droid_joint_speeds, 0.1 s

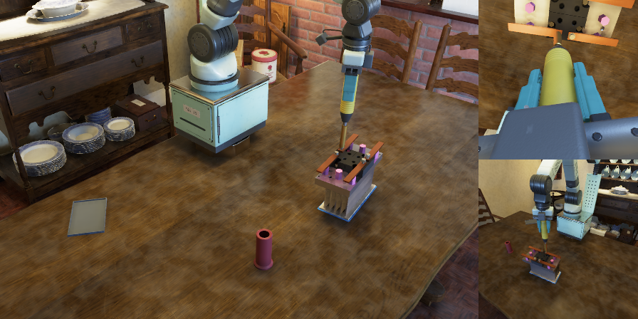R joints -4 21 4 103 -2 56 -19, 453 21 331, 0 0 -100, 45 -89 0, 36. Camera 1024 -1010 877, -57 61 -55, 73 68 0

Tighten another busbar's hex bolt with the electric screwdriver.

[0.00, 0.01, 0.00, 0.02, 0.00, -0.03, 0.00, 0.73]
